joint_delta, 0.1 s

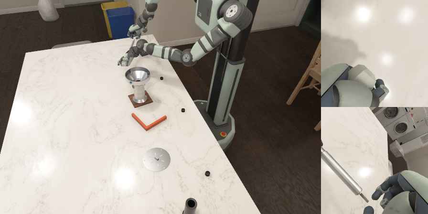R joints 131 -7 3 125 28 20 38, 459 -281 916, -5 -15 -99, 86 -50 3, 6, tips 15 26 90, 15 53 92, 5 37 62, -8 34 56. L joints 38 -9 128 63 4 51 42, 612 -142 859, 91 -39 -11, 14 5 99, 0, tips 30 -49 89, 16 -30 66, 4 -28 63, -7 -24 59. Torso joints 767. Base. Camera 732 1052 1613, -23 -68 -70, -95 32 -1

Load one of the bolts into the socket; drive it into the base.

R543498509517498475492499t500500500i500500500m500500500r500500500 L499542512562523517492500t499489493i500494477m501492478r499490479 B500500500
